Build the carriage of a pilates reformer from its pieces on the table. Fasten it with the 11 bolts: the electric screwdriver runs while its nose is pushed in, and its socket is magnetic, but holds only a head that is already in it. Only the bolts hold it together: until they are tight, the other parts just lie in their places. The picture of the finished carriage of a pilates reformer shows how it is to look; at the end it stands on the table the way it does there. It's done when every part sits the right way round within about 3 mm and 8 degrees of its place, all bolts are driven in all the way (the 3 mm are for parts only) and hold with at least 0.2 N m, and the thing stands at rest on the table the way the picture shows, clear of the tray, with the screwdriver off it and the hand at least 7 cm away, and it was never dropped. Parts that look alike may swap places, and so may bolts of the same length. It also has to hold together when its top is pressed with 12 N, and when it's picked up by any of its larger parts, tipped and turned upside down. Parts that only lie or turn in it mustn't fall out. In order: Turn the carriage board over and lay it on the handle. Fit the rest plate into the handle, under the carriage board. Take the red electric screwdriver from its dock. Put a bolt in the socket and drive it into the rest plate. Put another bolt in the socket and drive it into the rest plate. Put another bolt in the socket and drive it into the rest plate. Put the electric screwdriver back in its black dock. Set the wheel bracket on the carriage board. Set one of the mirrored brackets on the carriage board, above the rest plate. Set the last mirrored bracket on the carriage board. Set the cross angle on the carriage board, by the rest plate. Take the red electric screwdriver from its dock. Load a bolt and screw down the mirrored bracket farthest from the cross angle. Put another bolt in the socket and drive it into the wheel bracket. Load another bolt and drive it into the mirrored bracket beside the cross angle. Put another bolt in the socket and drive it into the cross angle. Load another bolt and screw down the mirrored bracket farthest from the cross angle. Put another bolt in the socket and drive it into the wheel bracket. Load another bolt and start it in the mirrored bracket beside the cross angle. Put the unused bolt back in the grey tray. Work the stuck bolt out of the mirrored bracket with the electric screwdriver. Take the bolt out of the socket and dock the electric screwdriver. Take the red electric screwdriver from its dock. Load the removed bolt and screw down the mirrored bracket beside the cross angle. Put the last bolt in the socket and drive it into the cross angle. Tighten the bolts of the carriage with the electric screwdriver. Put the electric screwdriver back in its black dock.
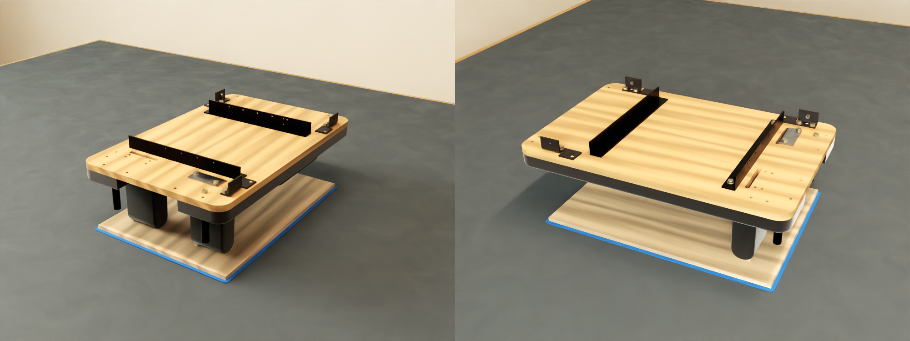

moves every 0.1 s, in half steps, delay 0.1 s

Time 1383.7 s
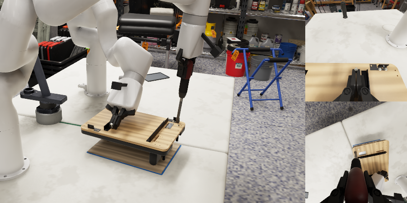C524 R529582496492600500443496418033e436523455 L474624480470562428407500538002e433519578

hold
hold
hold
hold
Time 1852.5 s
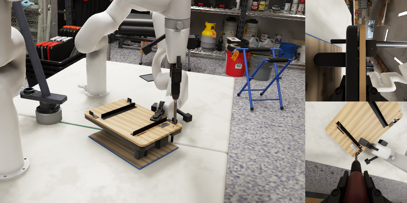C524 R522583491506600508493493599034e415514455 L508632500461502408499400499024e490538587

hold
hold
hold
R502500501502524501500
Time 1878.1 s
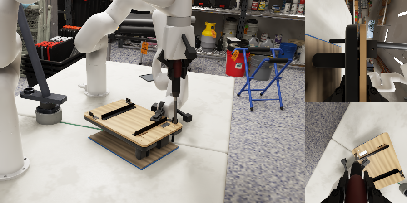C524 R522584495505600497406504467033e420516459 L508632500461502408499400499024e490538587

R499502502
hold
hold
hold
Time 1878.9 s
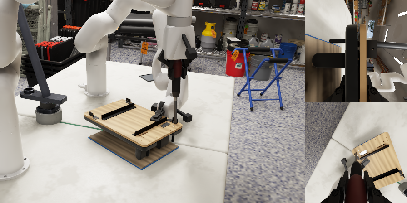C524 R522584495504600498406503467033e420516459 L508632500461501408500400499024e490538587

hold
R498502499
hold
hold
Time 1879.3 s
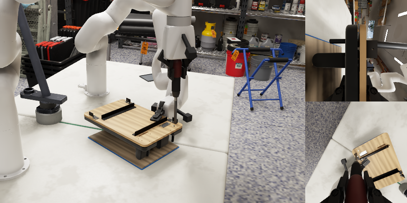C524 R522584495505600498406504467033e420516459 L508632500461501408499400499024e490538587

R500504500
R499502502
hold
hold
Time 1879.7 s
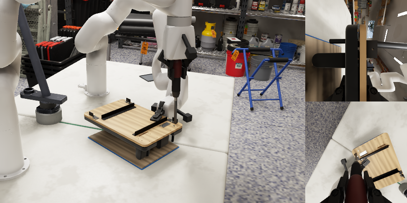C524 R522584495504600497406503467033e420516459 L508632500461501408499400499024e490538587

R498502499503490502500
R498502499503474502500
R498504496503464502500
R499500495502462501500
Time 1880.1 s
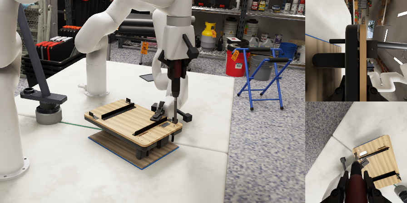C524 R522584495504600499412503453033e420516459 L508632500461501408499400499024e490538587

R498500496500462500500
R498500496502464501500
R500500496503462502500
R499500493503462502500
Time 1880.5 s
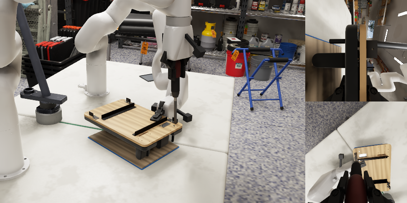C524 R522584494505600500428504430033e419515458 L508632500461501408499400499024e490538587

R499500495501464503500
R499500495499462502500
R499500495500462500500
R499500493502462501500
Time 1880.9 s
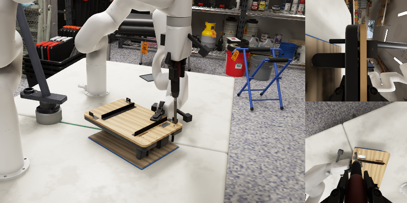C524 R522583494505600501450503413033e419515458 L508632500461501408499400499025e490538587

R501500494502464501500
R501502494502464501500
R500502491502462501500
R500502491502462501500
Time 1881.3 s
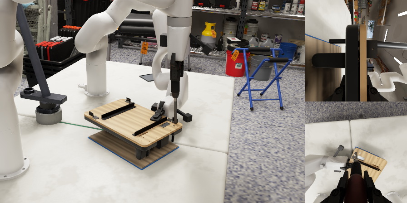C524 R522583493504600502479503402033e419515457 L508632500461501408500400499024e490538587

R500502491502462501500
R501502494501462503500
R500502491503462502500
R503502490505464503500
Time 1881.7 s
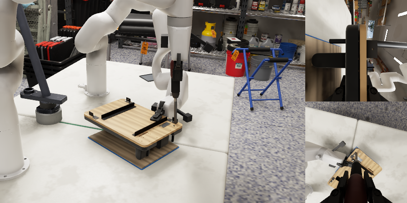C524 R523583493504600502506502400033e420516457 L508632500461501408500400499024e490538587

R502502492503462502500
R503502490504462505500
R501502489505472503500
R501502494
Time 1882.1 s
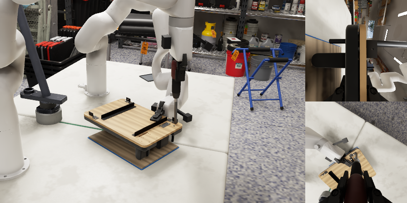C524 R523583492503600501528500404033e421516457 L508632499461501408500400499024e490538587

R501502494
hold
hold
hold
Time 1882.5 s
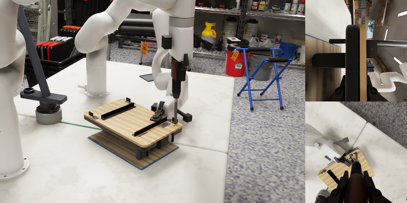C524 R523583492503600502529501404034e420516457 L508632499461501408500400499024e490538587

hold
hold
hold
hold
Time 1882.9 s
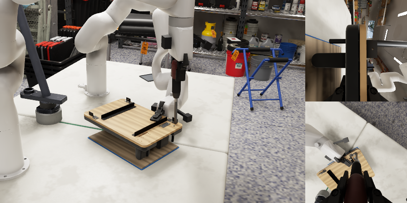C524 R523583492503600502529501404033e420516457 L508632499461501408500400499024e490538587

hold
hold
hold
hold
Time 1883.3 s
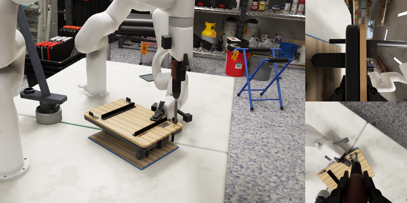C524 R523583492504600502528501404033e420516457 L508632499461501408500400499024e490538587

hold
hold
R499504493504494505500
R502502492504480505500
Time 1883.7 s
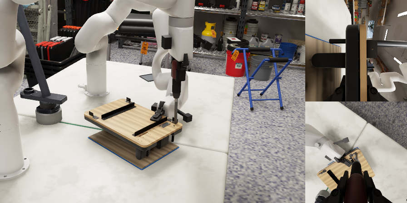C524 R523583492503600502530501405034e420516457 L508632500461501408500400499024e490538587

R503502490504468505500
R503500490504464505500
R503500490504464505500
R505500491504462505500
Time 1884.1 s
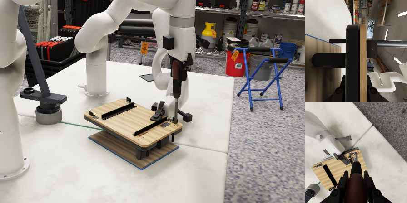C524 R524583492502600503553501415034e421516457 L508632500461501408500400499024e490538587

R505500491502462504500
R506500490504464505500
R504500489504464505500
R506502490504464505500
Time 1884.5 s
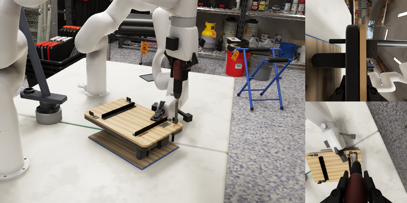C524 R525583492501600502577501436034e423517457 L508632500461501408500400498024e490538587

R506502490504464505500
R506500490504464505500
R506500490505464503500
R507500492504462505500
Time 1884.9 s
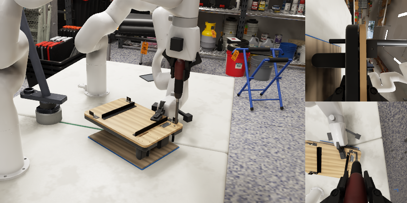C524 R525583492500600502590501456033e424517457 L508632499461502408500400498024e489538587

R508500491504464505500
R505500491504464505500
R505500491506464506500
R505500491504464505500
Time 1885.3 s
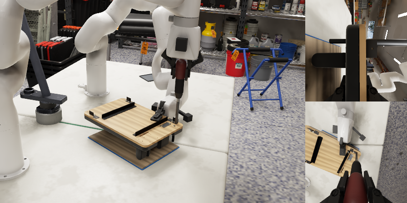C524 R526583492499600502599501485034e425518456 L508631499462501408501400498024e489538587

R506500494503464506500
R506500494501464505500
R504500493503464506500
R504500493502464504500
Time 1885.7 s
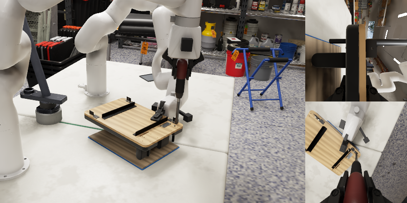C524 R527583493498600501600502510034e427518456 L508632499462501408500400498024e490538587

R505500491502472504500
R504502493501486505500
R505500491501496505500
hold
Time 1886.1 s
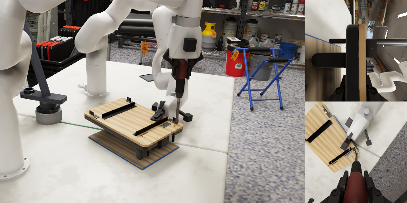C524 R527583493498600501597502524033e428519456 L508631499462501408500400498023e489538587

hold
hold
R502502492
R502500492
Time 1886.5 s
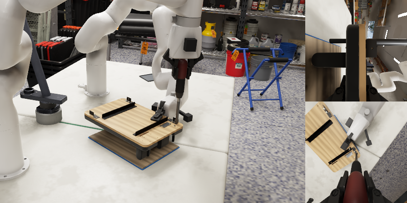C524 R527583493498600502597502524033e428519456 L508632500462501408500400498023e490538587

R502500492
hold
R504500493500492504500
R504500493500476504500
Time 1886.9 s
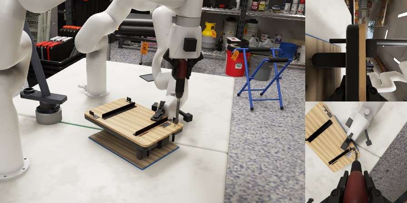C524 R527583493498600501596502528033e427519456 L508632500462502408500400498023e489538587

R504500493500466504500
R505500496500464504500
R505500496500464504500
R505498496501464503500
